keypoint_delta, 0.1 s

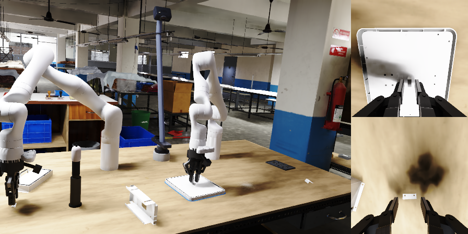R -554 511 969, 1 100 0, 33 0 -94, 46. L 128 499 1250, 0 100 0, -85 0 -53, 23. Camera 551, 1 18 98, 100 -8 0

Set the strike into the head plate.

R500513500512501462487501538 L500500500500500500500500500
